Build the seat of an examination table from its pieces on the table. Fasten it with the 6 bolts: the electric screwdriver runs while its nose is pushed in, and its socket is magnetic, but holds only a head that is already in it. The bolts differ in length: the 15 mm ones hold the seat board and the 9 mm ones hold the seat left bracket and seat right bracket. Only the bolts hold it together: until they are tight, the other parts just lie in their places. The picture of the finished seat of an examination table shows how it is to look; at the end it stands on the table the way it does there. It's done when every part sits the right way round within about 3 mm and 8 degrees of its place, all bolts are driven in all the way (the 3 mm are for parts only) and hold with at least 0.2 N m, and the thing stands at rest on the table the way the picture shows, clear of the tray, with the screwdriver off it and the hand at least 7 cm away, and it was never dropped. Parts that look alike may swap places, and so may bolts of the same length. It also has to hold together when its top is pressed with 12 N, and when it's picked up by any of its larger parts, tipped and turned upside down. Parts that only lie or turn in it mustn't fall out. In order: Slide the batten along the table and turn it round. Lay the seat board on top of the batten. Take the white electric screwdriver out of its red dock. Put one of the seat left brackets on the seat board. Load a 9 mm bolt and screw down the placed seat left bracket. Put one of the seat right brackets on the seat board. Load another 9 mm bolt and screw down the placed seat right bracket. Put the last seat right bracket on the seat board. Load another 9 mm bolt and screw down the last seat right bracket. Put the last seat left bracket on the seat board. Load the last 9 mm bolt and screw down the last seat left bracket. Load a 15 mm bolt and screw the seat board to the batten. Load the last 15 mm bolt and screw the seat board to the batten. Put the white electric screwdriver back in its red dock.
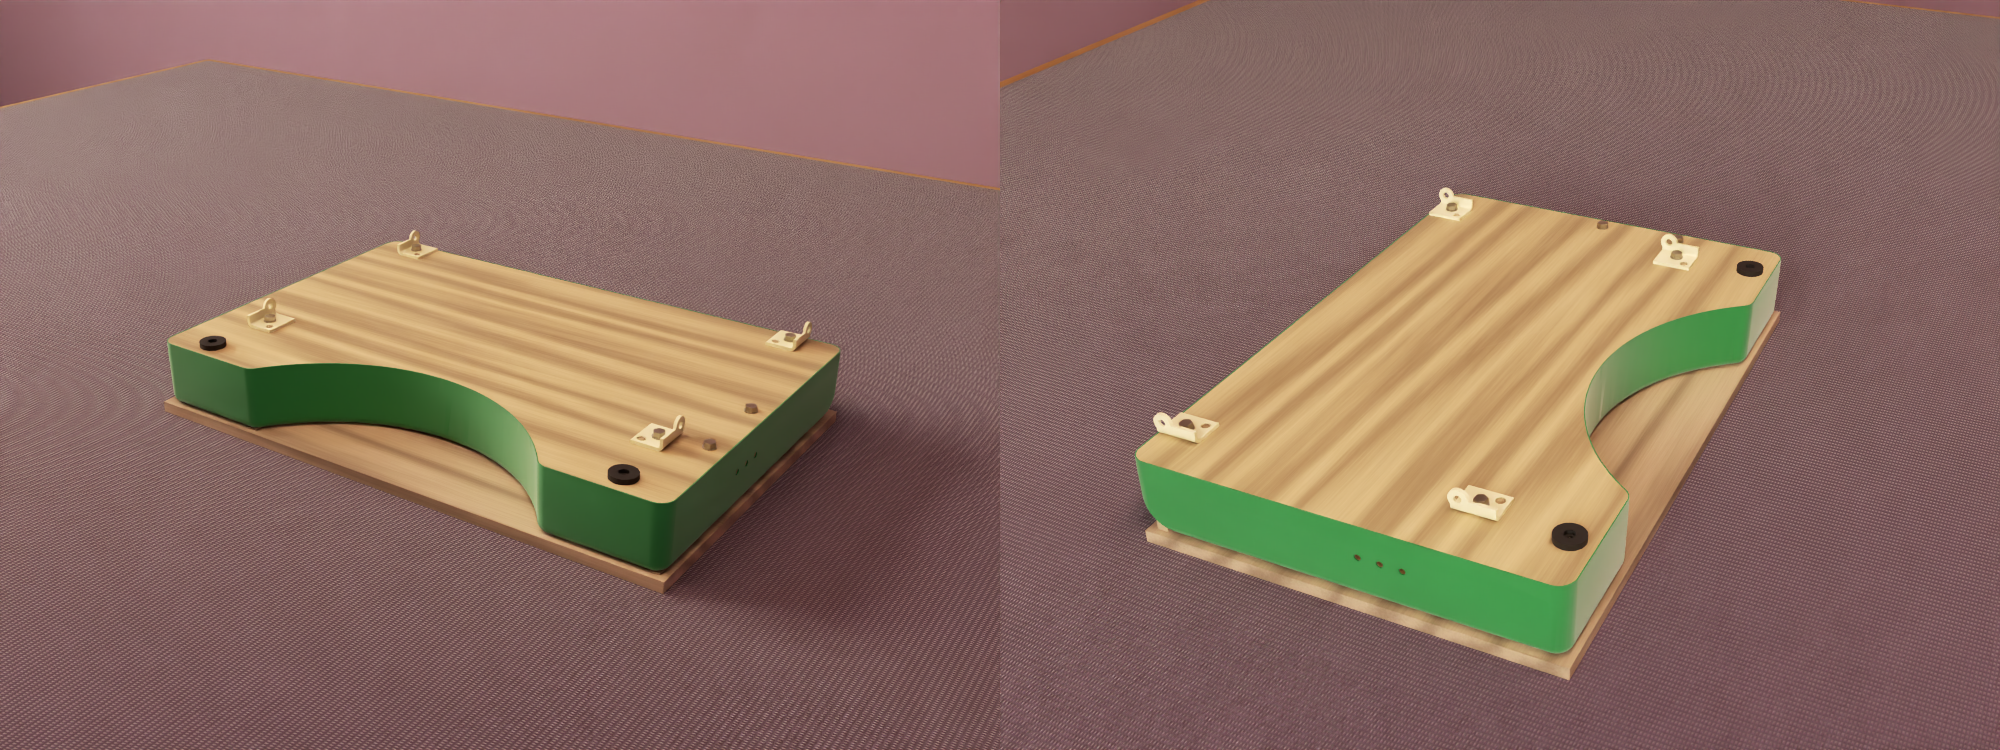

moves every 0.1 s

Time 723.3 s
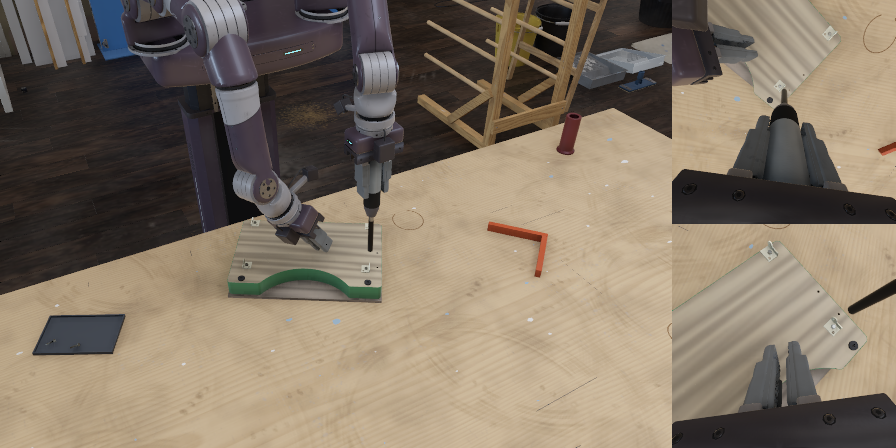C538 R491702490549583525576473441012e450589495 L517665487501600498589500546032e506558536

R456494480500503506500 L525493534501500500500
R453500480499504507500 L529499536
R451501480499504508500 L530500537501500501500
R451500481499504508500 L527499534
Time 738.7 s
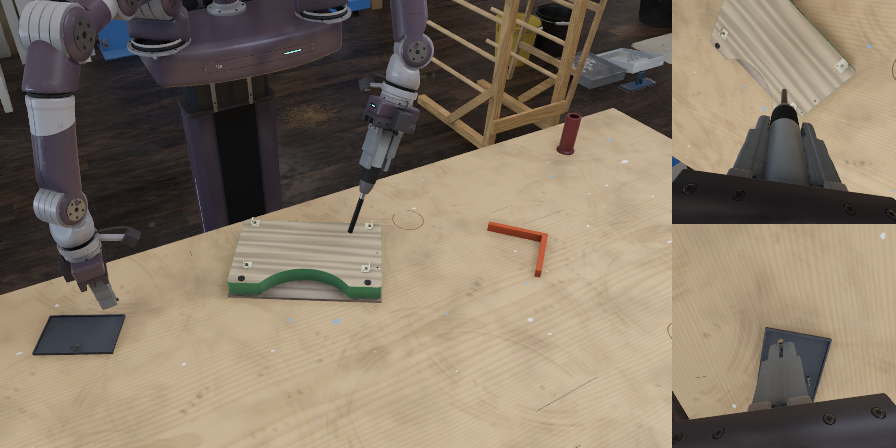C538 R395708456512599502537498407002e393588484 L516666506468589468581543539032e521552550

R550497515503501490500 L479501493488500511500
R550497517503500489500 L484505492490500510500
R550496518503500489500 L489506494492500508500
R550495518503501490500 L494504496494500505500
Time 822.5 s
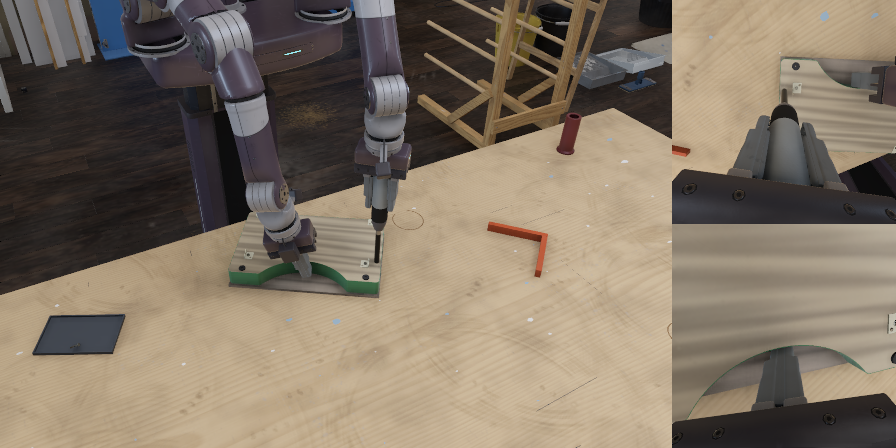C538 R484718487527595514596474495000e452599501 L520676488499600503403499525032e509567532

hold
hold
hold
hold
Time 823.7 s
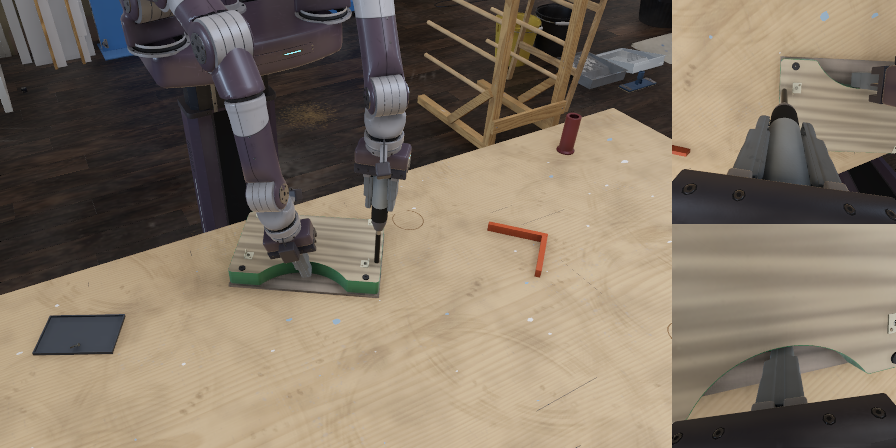C538 R484718487527595514596474495000e452599501 L520676488499600503403499525032e509567532

hold
hold
hold
hold
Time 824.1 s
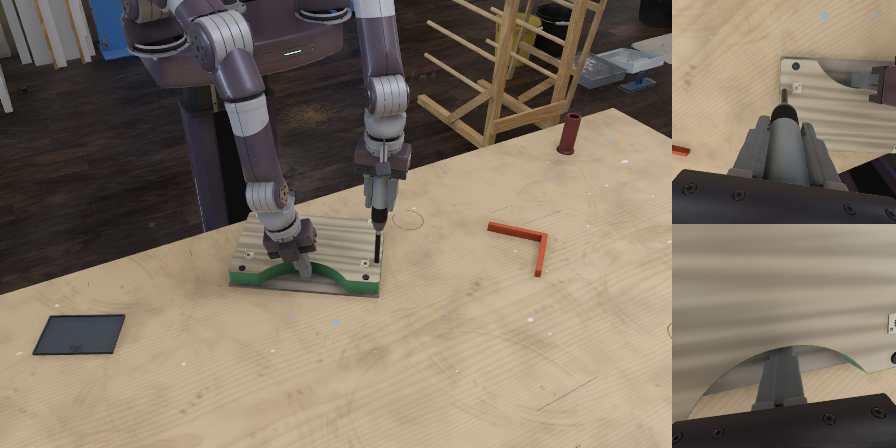C538 R484718487527595514596474495000e452599501 L520676488499600503403499525032e509567532

hold
hold
hold
hold
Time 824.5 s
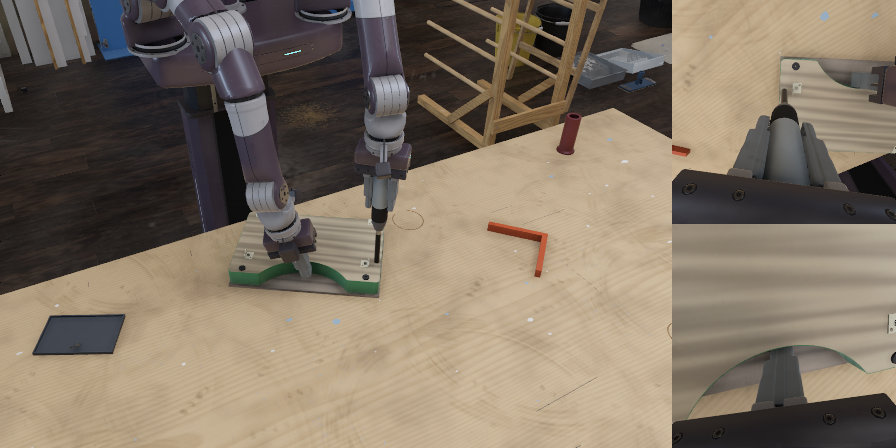C538 R484718487527595514596474495000e452599501 L520676488499600503403499525032e509567532

hold
hold
hold
hold
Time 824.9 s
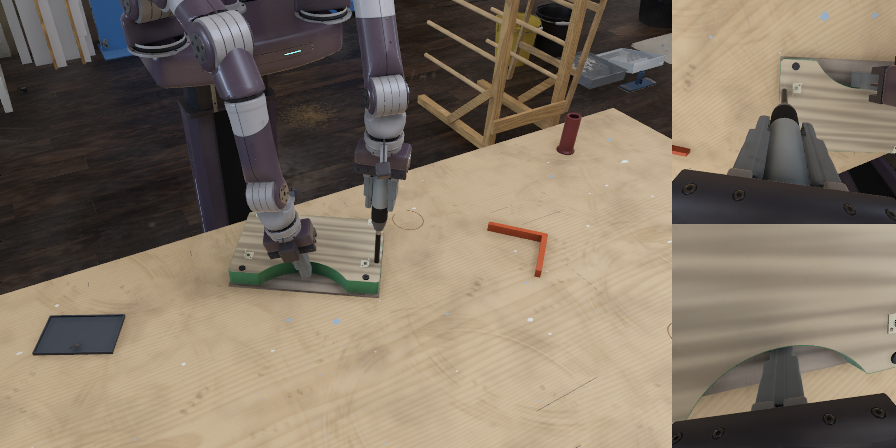C538 R484718487527595514596474495000e452599501 L520676488499600503403499525032e509567532

hold
hold
hold
hold
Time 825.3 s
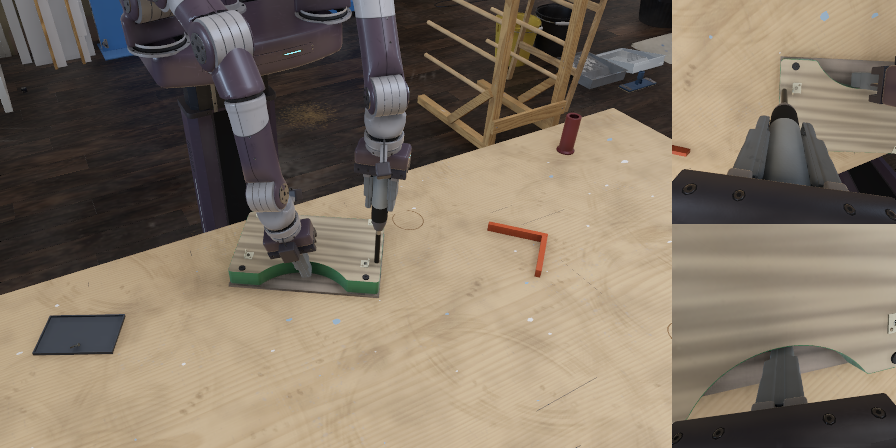C538 R484718487527595514596474495000e452599501 L520676488499600503403499525032e509567532

hold
hold
hold
hold
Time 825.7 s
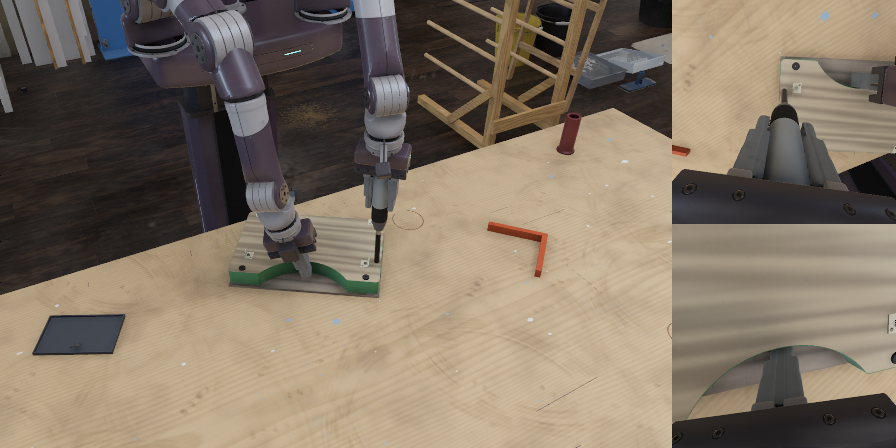C538 R484718487527595514596474495000e452599501 L520676488499600503403499525032e509567532

hold
hold
hold
hold
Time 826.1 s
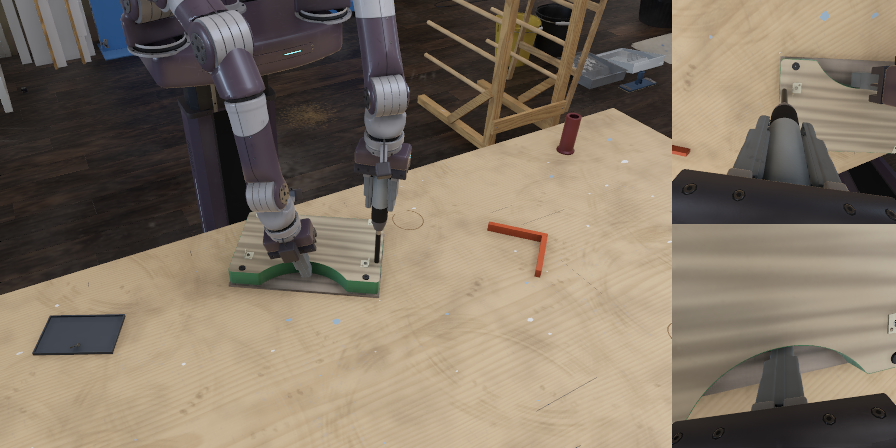C538 R484718487527595514596474495000e452599501 L520676488499600503403499525032e509567532

hold
hold
hold
hold
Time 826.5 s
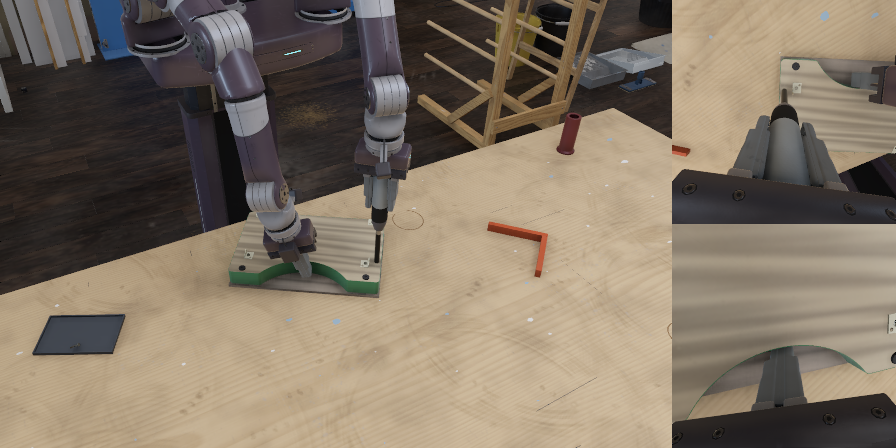C538 R484718487527595514596474495000e452599501 L520676488499600503403499525032e509567532

hold
hold
hold
hold
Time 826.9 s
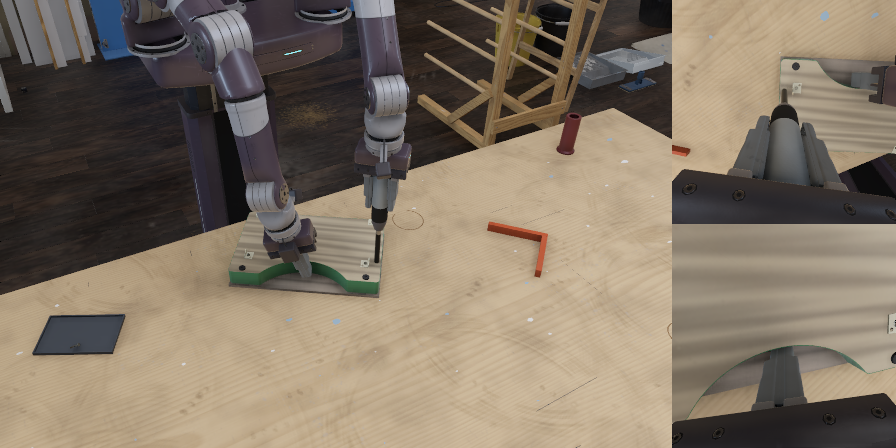C538 R484718487527595514596474495000e452599501 L520676488499600503403499525032e509567532

hold
hold
hold
hold
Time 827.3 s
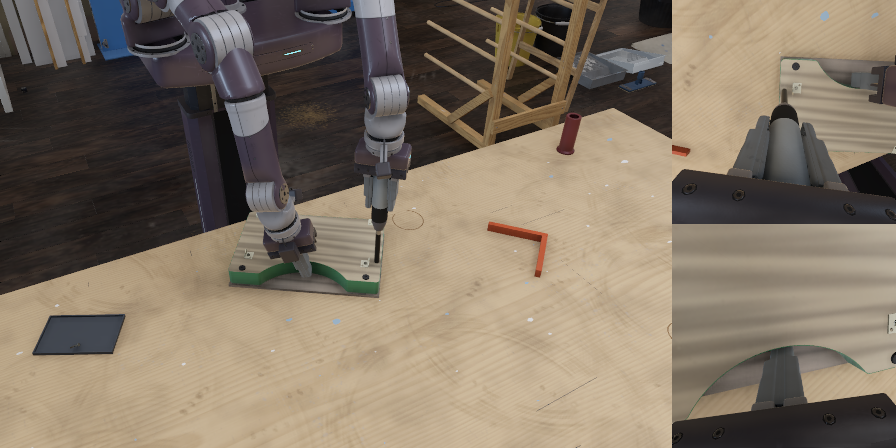C538 R484718487527595514596474495000e452599501 L520676488499600503403499525032e509567532

hold
hold
hold
hold
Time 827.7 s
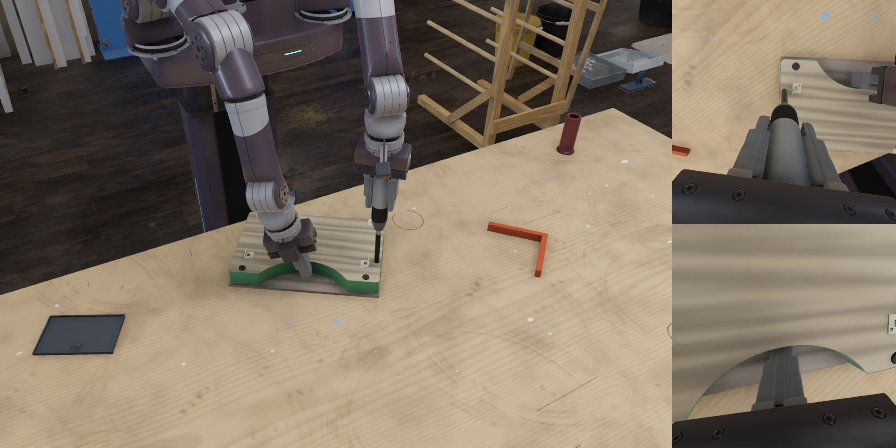C538 R484718487527595514596474495000e452599501 L520676488499600503403499525032e509567532

hold
hold
hold
hold
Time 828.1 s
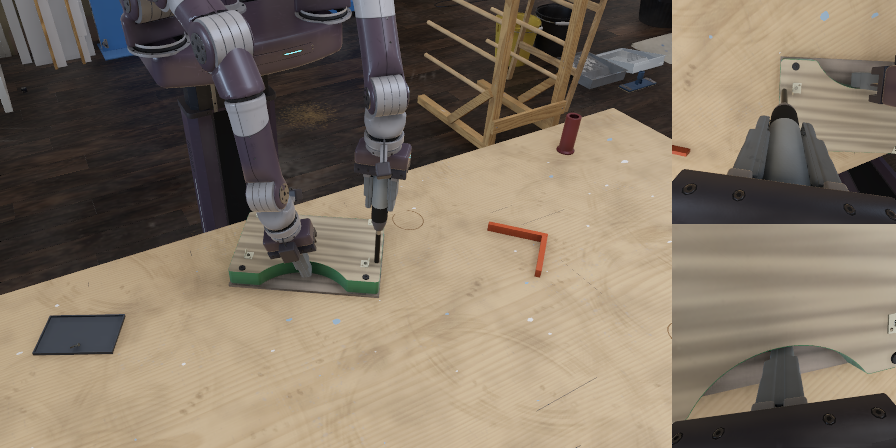C538 R484718487527595514596474495000e452599501 L520676488499600503403499525032e509567532

hold
hold
hold
hold
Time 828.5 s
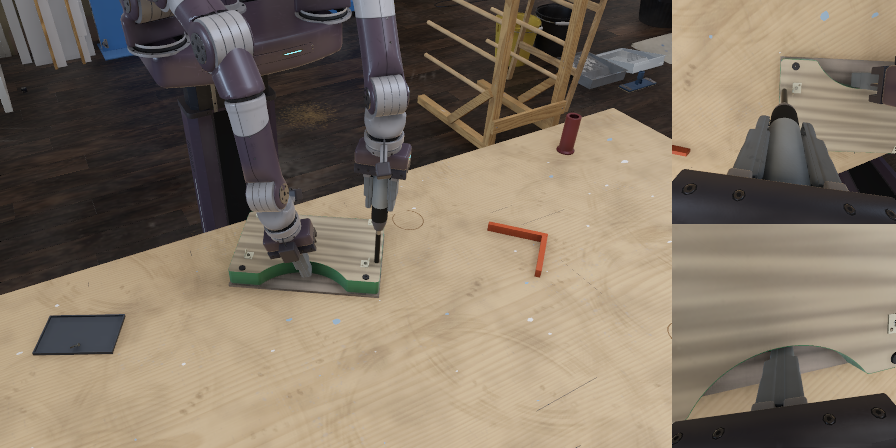C538 R484718487527595514596473495000e452599501 L520676488499600503403499525032e509567532

hold
hold
hold
hold
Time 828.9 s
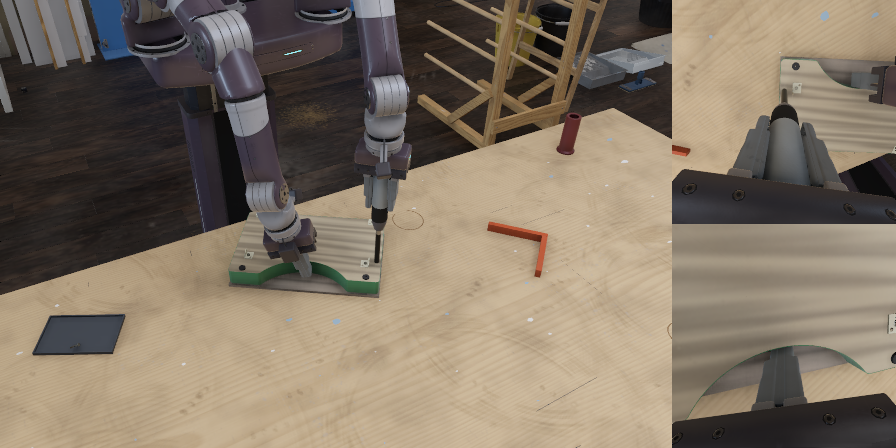C538 R484718487527595514596474495000e452599501 L520676488499600503403499525032e509567532

hold
hold
hold
hold
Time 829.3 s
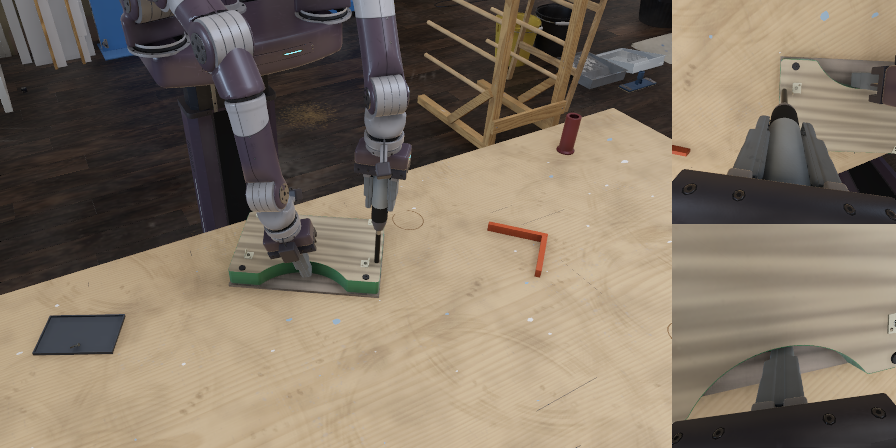C538 R484718487527595514596474495000e452599501 L520676488499600503403499525032e509567532

hold
hold
hold
hold
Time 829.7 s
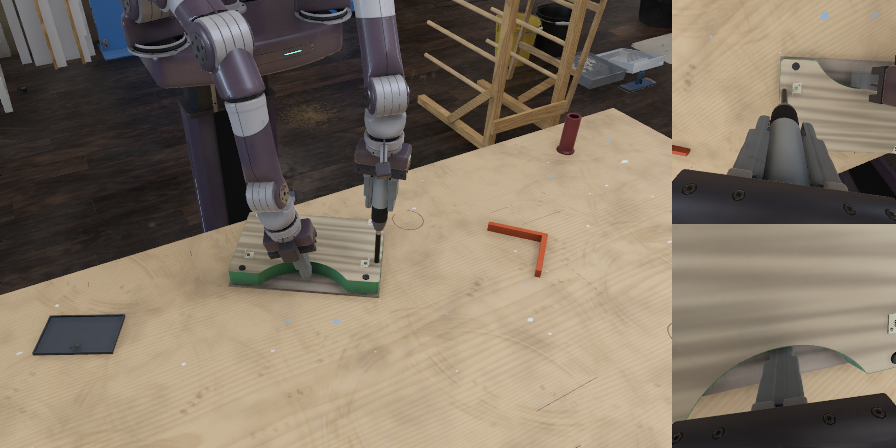C538 R484718487527595514596474495000e452599501 L520676488499600503403499525032e509567532

hold
hold
hold
hold
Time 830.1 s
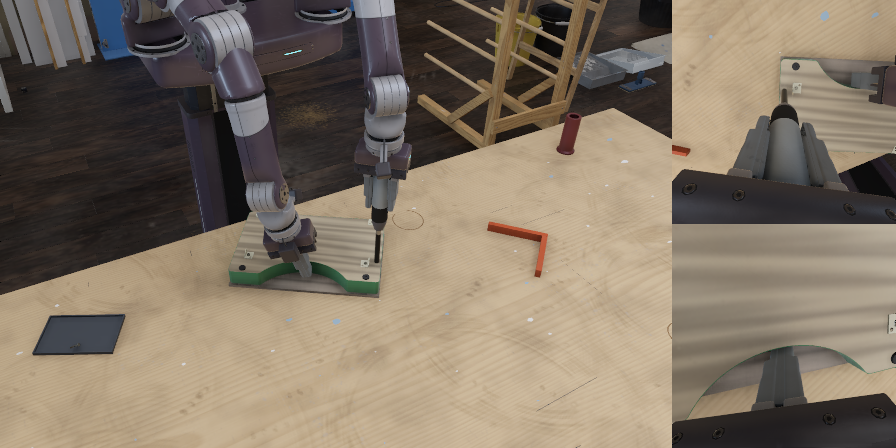C538 R484718487527595514596474495000e452599501 L520676488499600503403499525032e509567532

hold
hold
hold
hold
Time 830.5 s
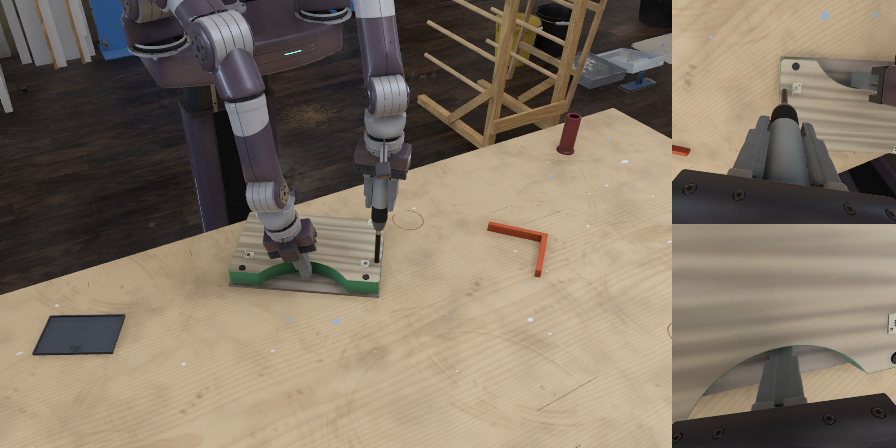C538 R484718487527595514596473495000e452599501 L520676488499600503403499525032e509567532

hold
hold
hold
hold
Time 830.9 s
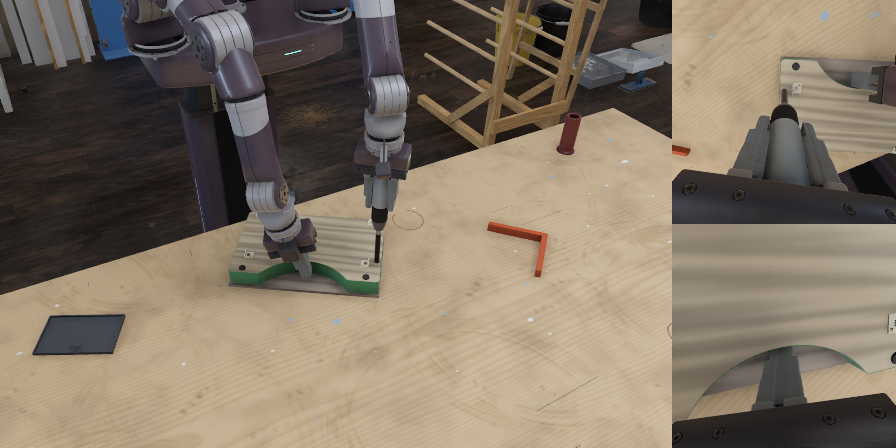C538 R484718487527595514596473495000e452599501 L520676488499600503403499525032e509567532

hold
hold
hold
hold
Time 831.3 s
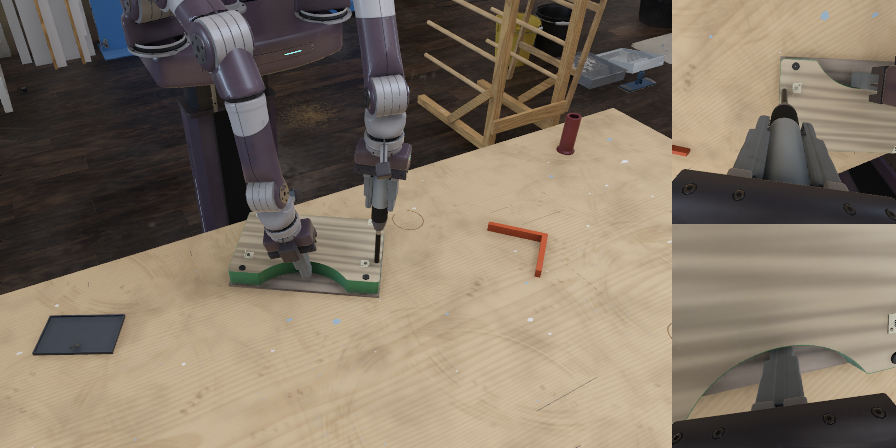C538 R484718487527595514596474495000e452599501 L520676488499600503403499525032e509567532

hold
hold
hold
hold
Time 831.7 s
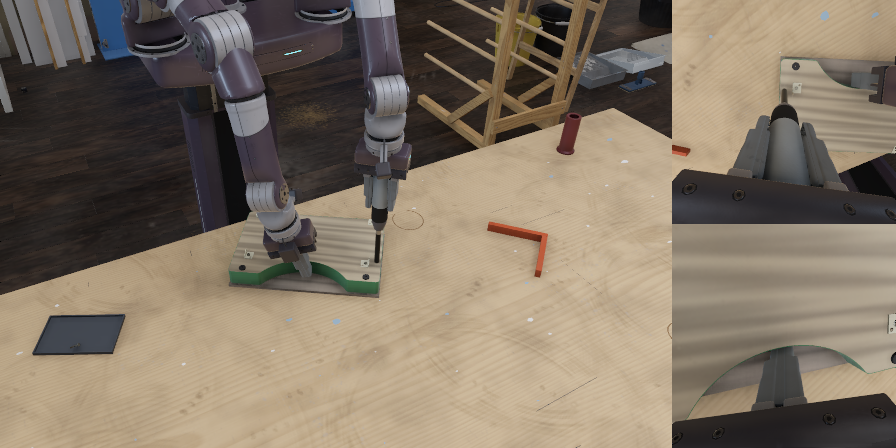C538 R484718487527595514596473495000e452599501 L520676488499600503403499525032e509567532

hold
hold
hold
hold
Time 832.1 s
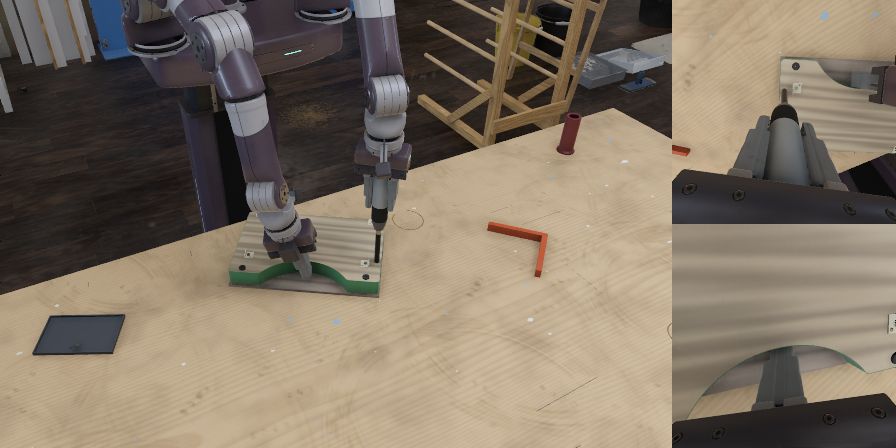C538 R484718487527595514596473495000e452599501 L520676488499600503403499525032e509567532

hold
hold
hold
hold
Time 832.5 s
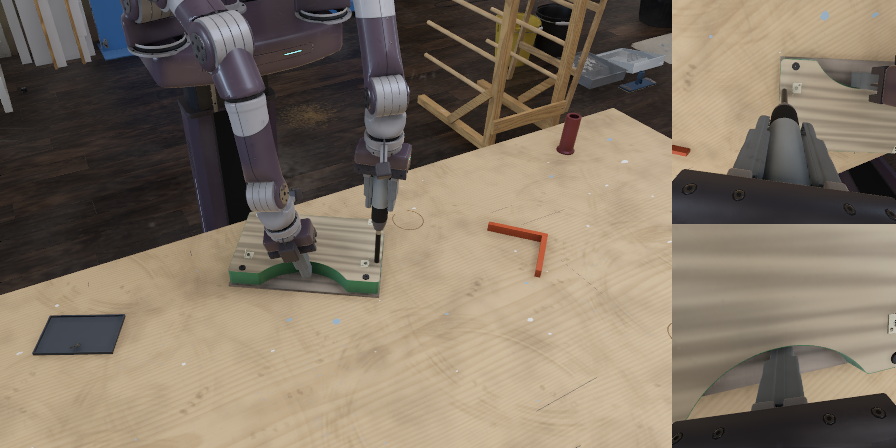C538 R484718487527595514596474495000e452599501 L520676488499600503403499525032e509567532

L500499501
L500501500
L500504500
L501505501
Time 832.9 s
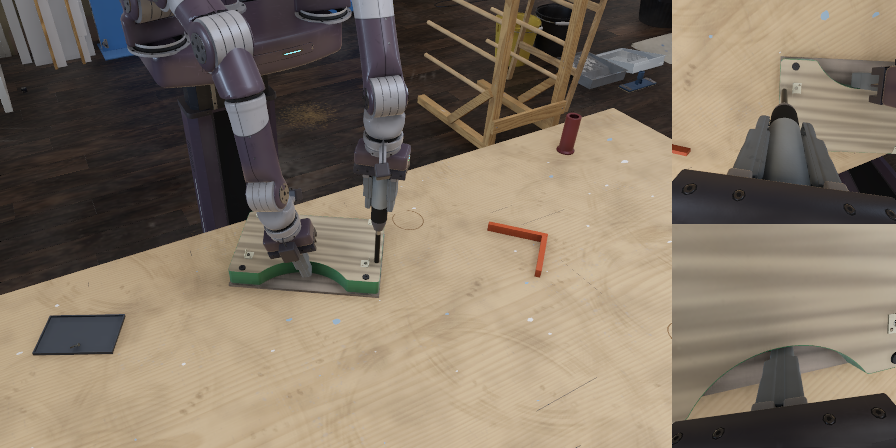C538 R484718487527595514596473495000e452599501 L520677488500600504403499526032e509568532

R499504508 L501505501
L500505501
hold
hold
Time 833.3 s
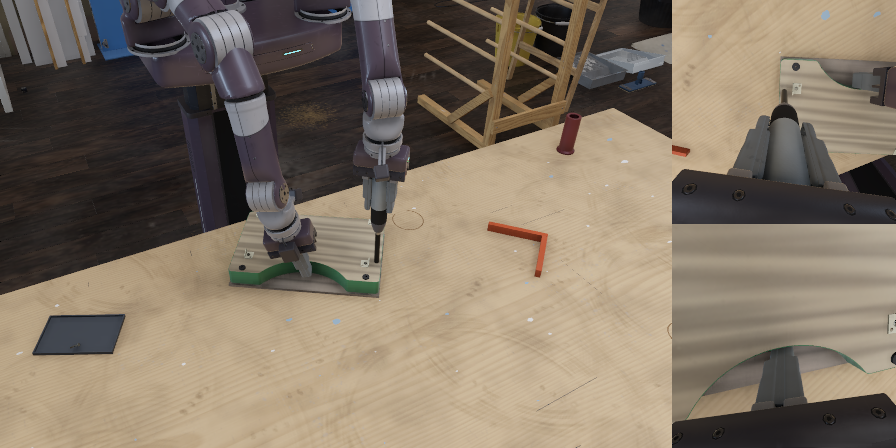C538 R484718487527595514596473495000e452599501 L520678488500600503403499526032e509568532

hold
hold
hold
hold
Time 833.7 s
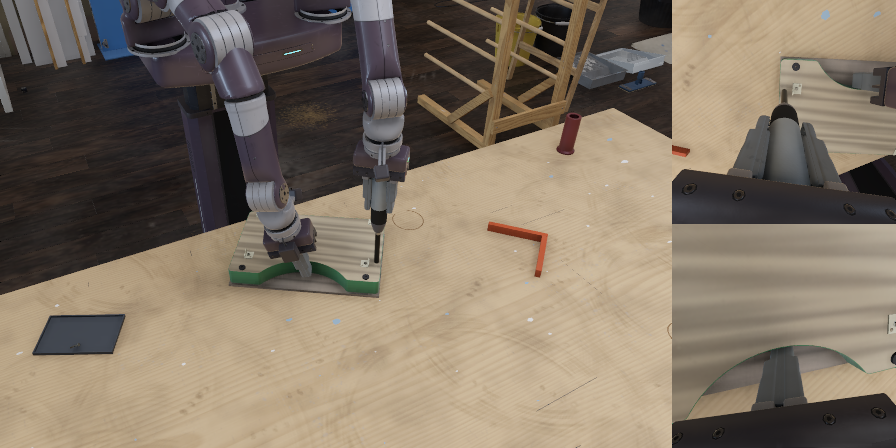C538 R484718487527595514596473495000e452599501 L520678488500600503403499526032e509568532

hold
hold
L500503502
hold
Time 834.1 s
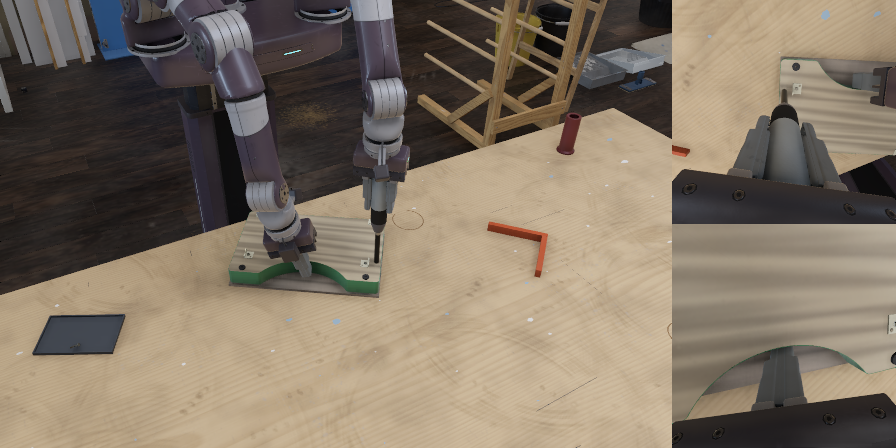C538 R484718487527595514596474495000e452599501 L520678489500600503403499526032e509568532

hold
hold
hold
L501500502
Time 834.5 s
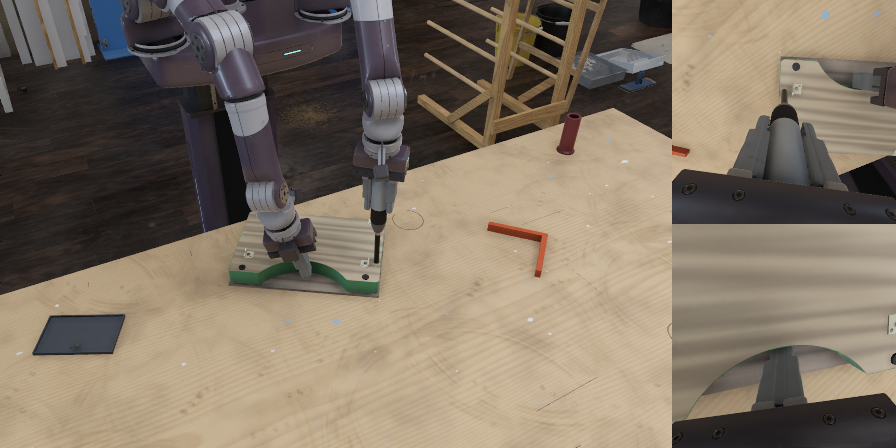C538 R484718487527595514596474495000e452599501 L520678489500600503403500526032e509568532

L501497502
R500504508 L501497502
hold
L501499501
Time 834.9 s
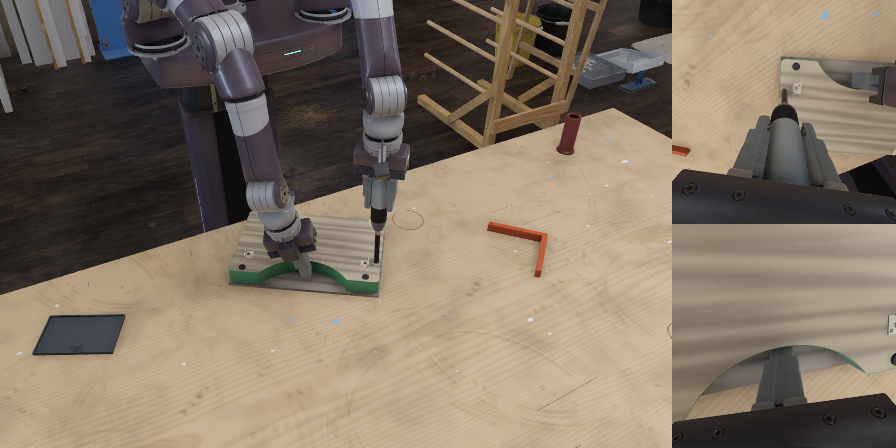C538 R484718487527595514596474495000e452599501 L520677489500600503403499526032e509567532

hold
hold
hold
hold
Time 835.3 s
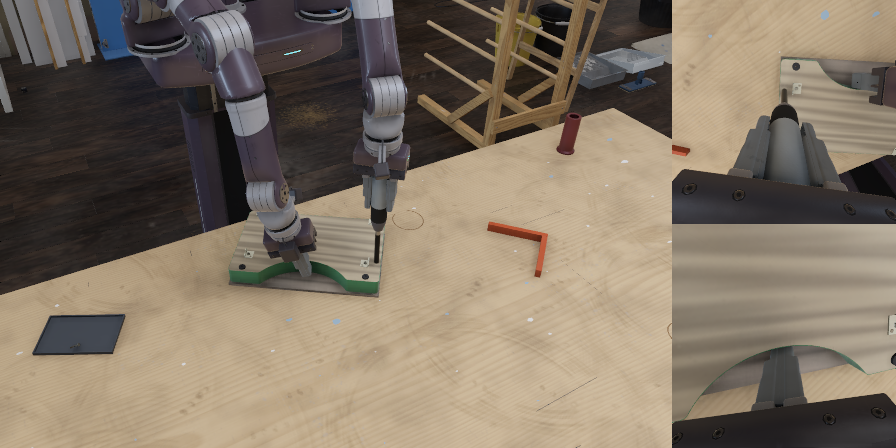C538 R484718487527595514596474495000e452599501 L520677489500600503403499526032e509567532

hold
R499505507
hold
hold
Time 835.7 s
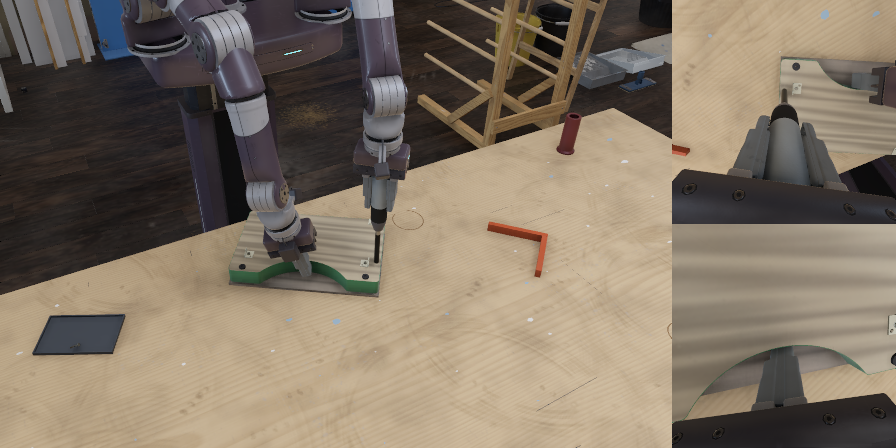C538 R484718488527595514596474495000e452599501 L520677489500600503403499525032e509567532

hold
hold
hold
hold
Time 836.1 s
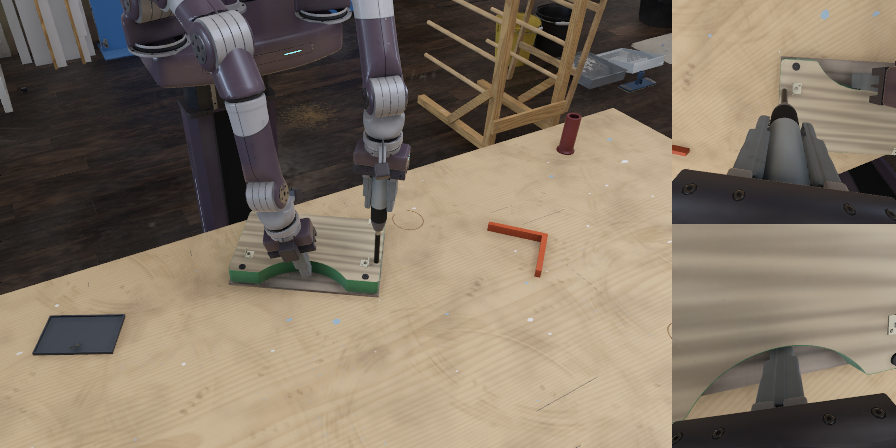C538 R484718488527595515596474495000e452599501 L520677489500600503403499525032e509567532

hold
hold
hold
hold
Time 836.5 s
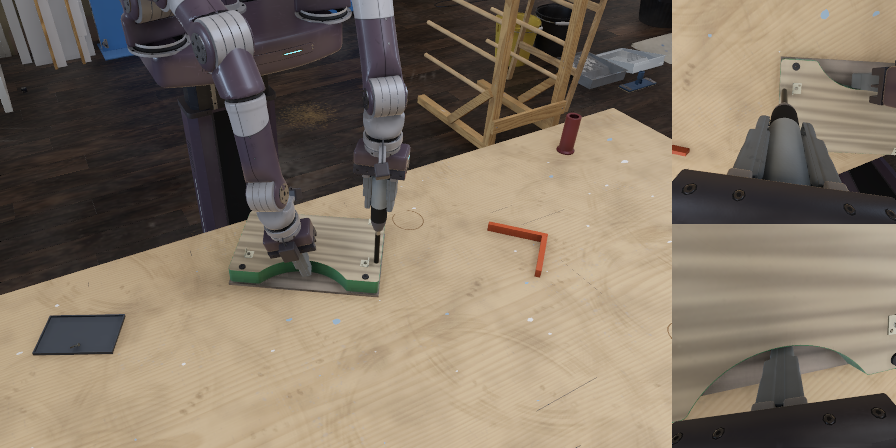C538 R484718488527595515596474495000e452599501 L520677489500600503403499525032e509567532

hold
hold
hold
R500505507
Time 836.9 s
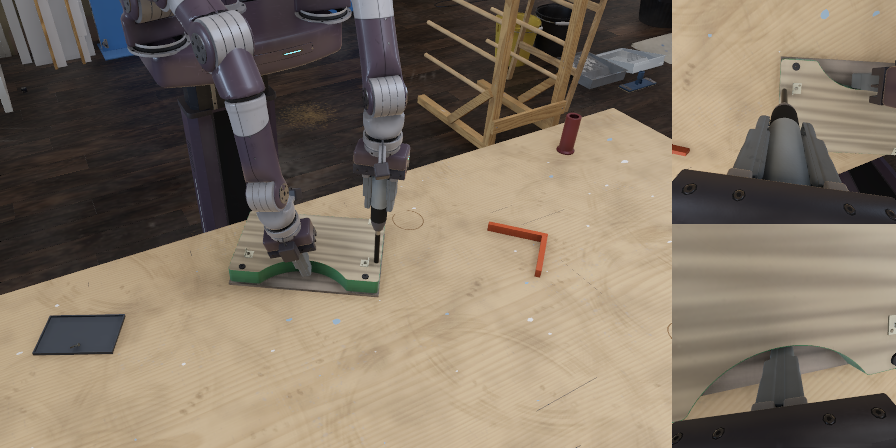C538 R484718488527595515596474495000e452599501 L520677489500600503403499526032e509567532

hold
hold
hold
hold
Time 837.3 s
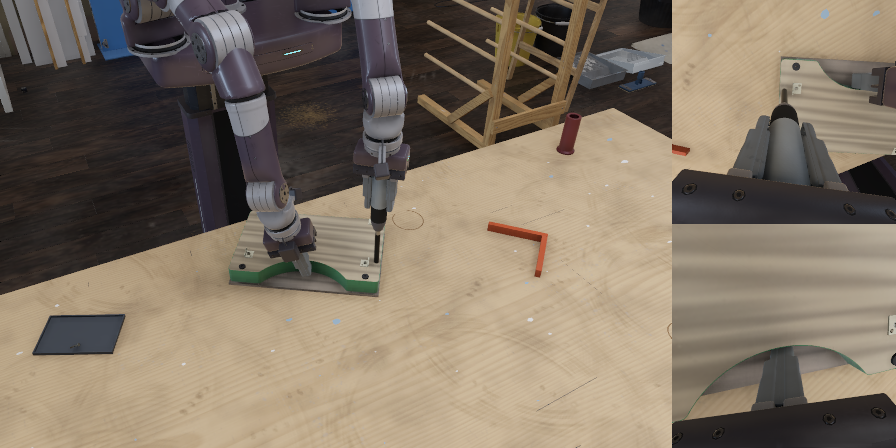C538 R484718488527595515596474495000e452599501 L520677489500600503403499526032e509567532

hold
hold
hold
R500505506
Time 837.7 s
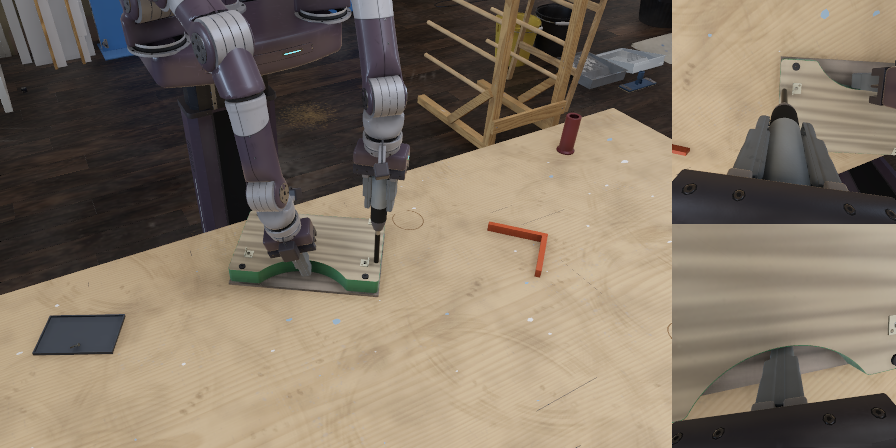C538 R484718488527595515596474495000e452599501 L520677489500600503403499526032e509567532

hold
hold
hold
hold
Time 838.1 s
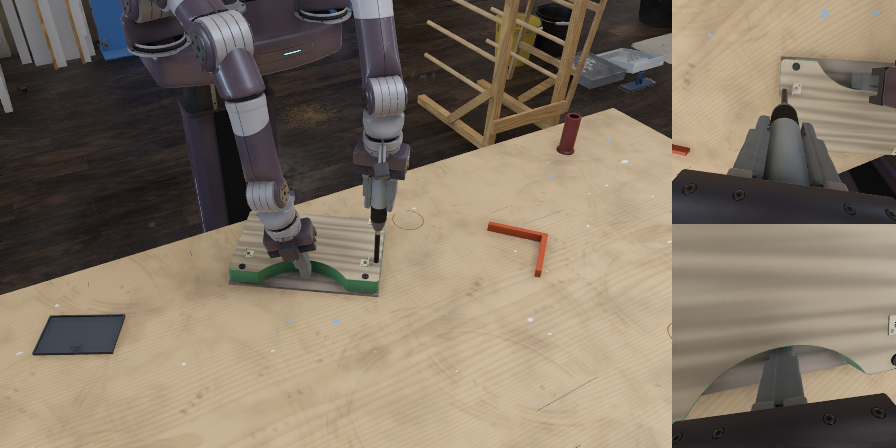C538 R484718488527595515596474495000e452599501 L520677489500600503403499525032e509567532

hold
hold
hold
hold
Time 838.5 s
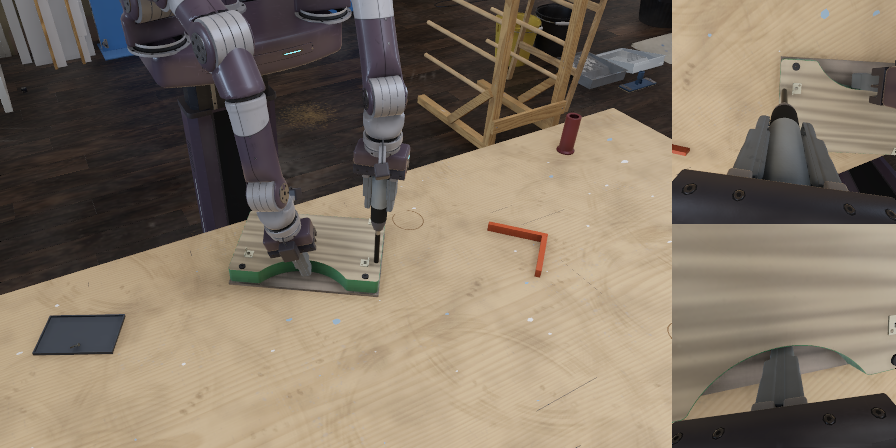C538 R484718488527595515596474495000e452599501 L520677489500600503403499525032e509567532

hold
hold
hold
hold
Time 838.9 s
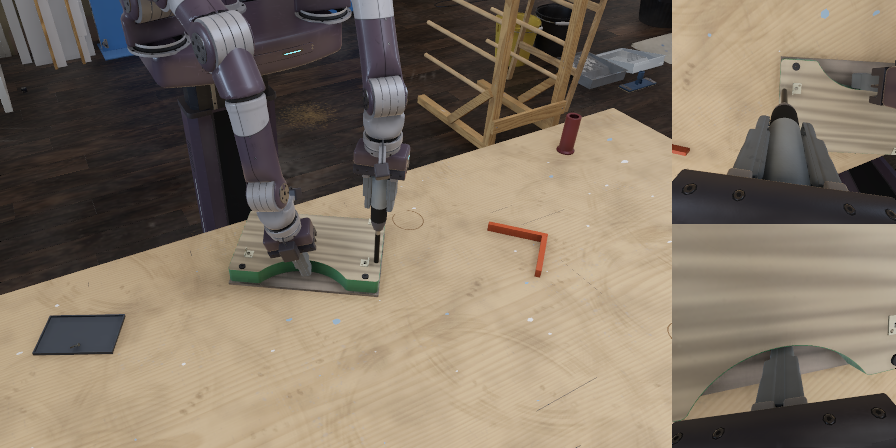C538 R484718488527595515596474495000e452599501 L520677489500600503403499525032e509567532

hold
hold
hold
hold
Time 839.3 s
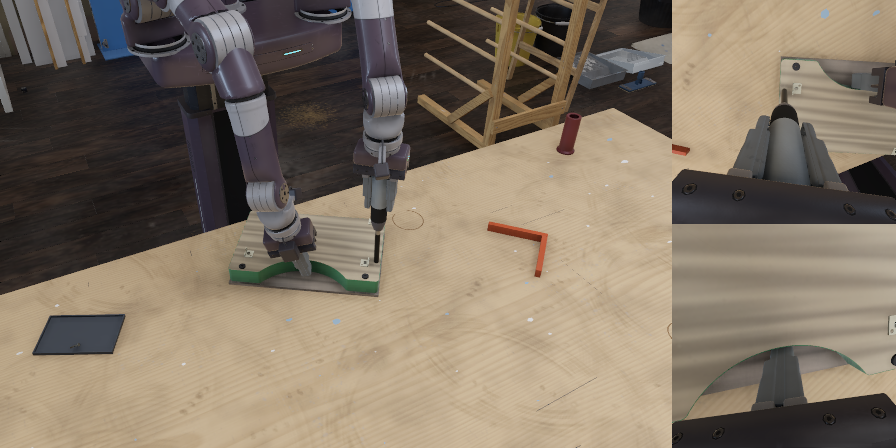C538 R484718488527595515596474495000e452599501 L520677489500600503403499525032e509567532

hold
hold
hold
hold
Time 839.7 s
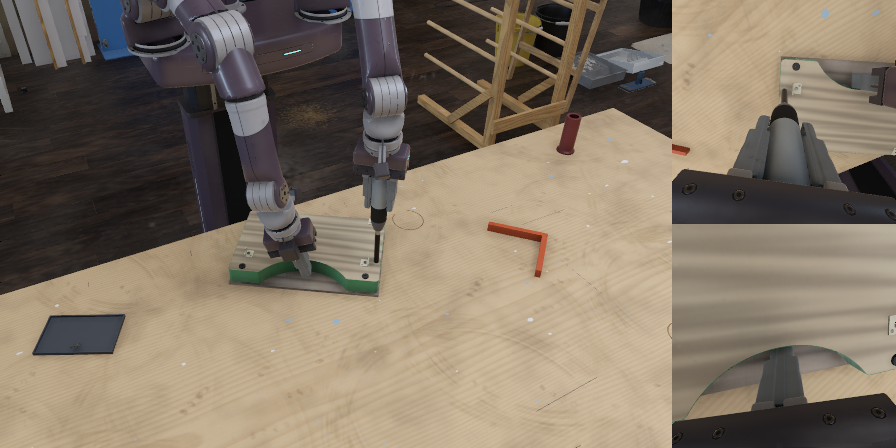C538 R484718488527595515596474495000e452599501 L520677489500600503403499525032e509567532

hold
hold
hold
hold
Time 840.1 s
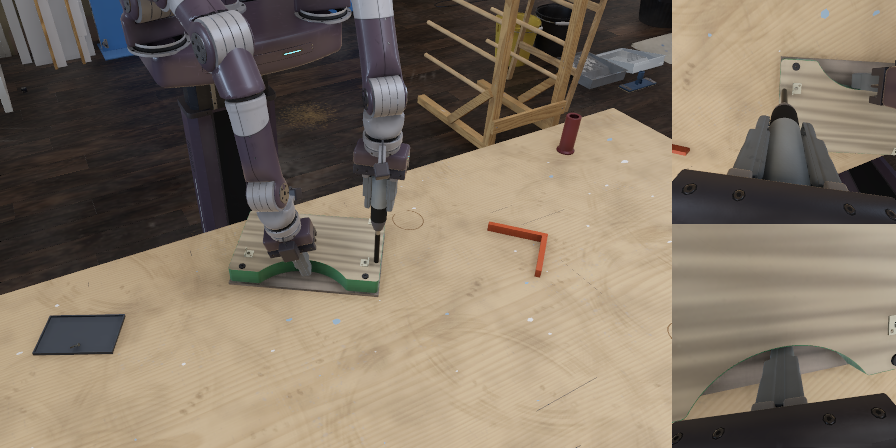C538 R484718488527595515596474495000e452599501 L520677489500600503403499526032e509567532

hold
hold
hold
hold
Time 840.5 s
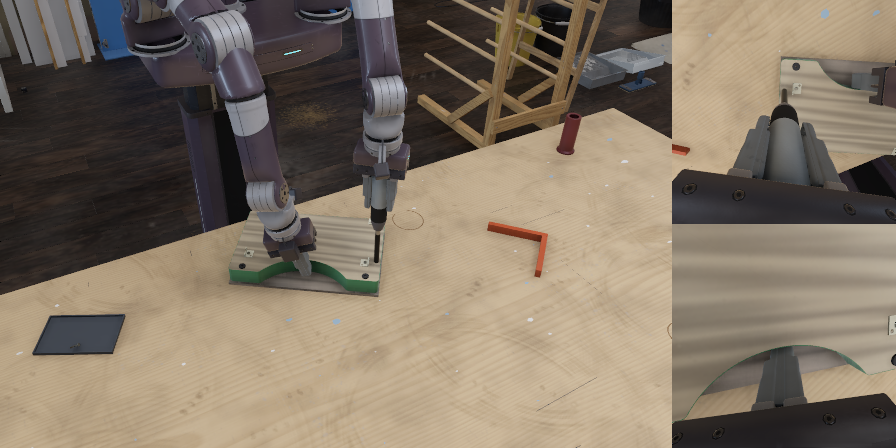C538 R484718488527595515596474495000e452599501 L520677489500600503403499525032e509567532

hold
hold
hold
hold
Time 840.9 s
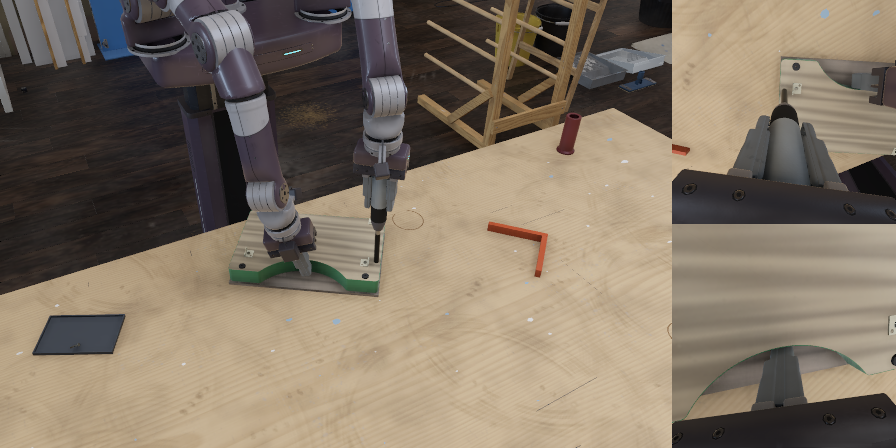C538 R484718488527595515596474495000e452599501 L520677489500600503403499525032e509567532

hold
hold
hold
hold
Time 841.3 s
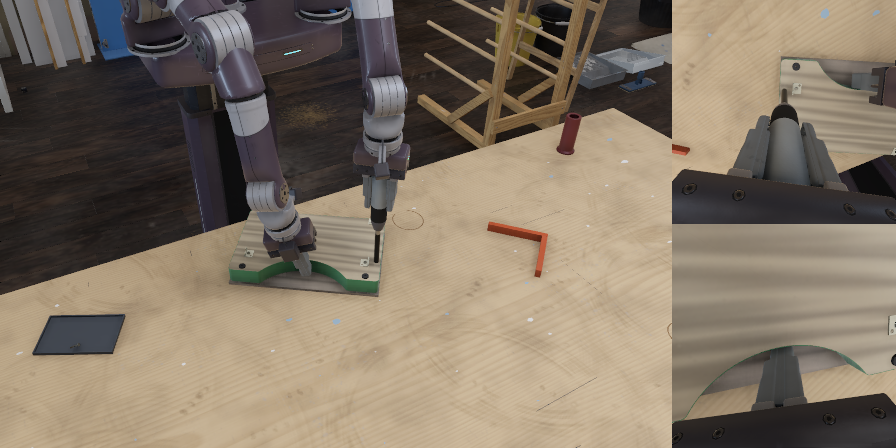C538 R484718488527595515596474495000e452599501 L520677489500600503403499525032e509567532

hold
hold
hold
hold
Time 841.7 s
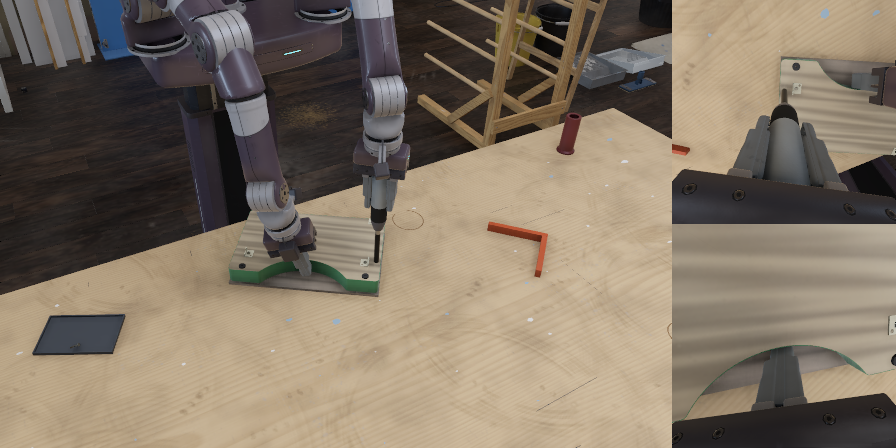C538 R484718488527595515596474495000e452599501 L520677489500600503403499525032e509567532

hold
hold
hold
hold
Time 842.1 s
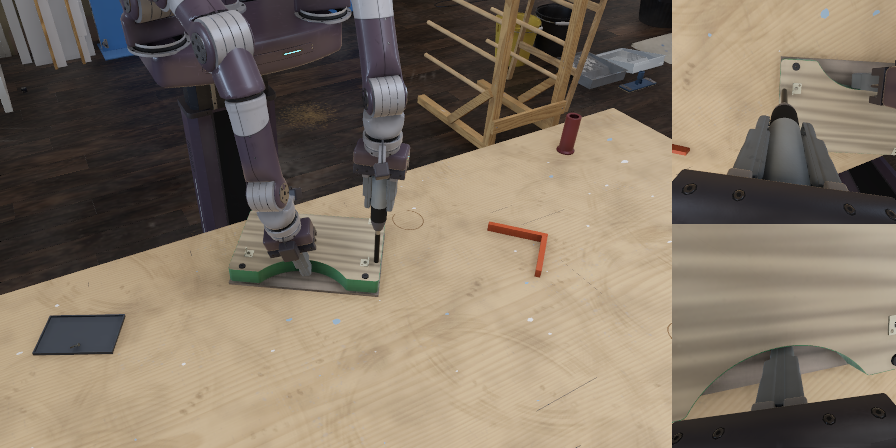C538 R484718488527595515596474495000e452599501 L520677489500600503403499526032e509567532

hold
hold
hold
hold
